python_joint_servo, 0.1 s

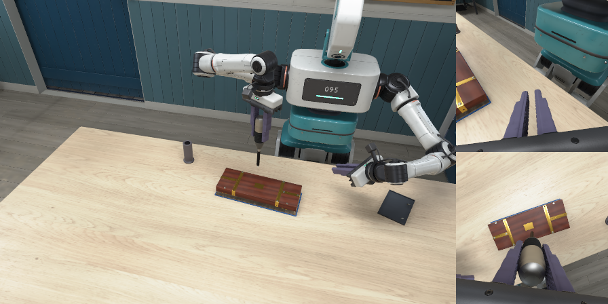R joints 120 49 -89 103 -65 107 92, 403 -228 277, -1 1 -100, -55 -83 -1, 37. L joints 59 35 -57 94 -59 100 -65, 329 65 117, -62 -52 -58, -73 65 21, 12. Torso joints 266. Base. Camera 1331 -130 938, -76 -17 -62, -22 97 0
right.servo_j([2.087, 0.856, -1.560, 1.805, -1.126, 1.869, 1.609])
right.gripper.move(0.037)
left.servo_j([1.021, 0.612, -0.989, 1.633, -1.035, 1.741, -1.133])
left.gripper.move(0.012)
torso.move(0.266)
base.move(0.000, 0.000, 0.000)

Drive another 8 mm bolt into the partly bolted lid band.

right.servo_j([2.052, 0.920, -1.616, 1.743, -1.213, 1.850, 1.514])
right.gripper.move(0.000)
left.servo_j([1.073, 0.732, -0.988, 1.733, -1.071, 1.781, -1.027])
left.gripper.move(0.014)
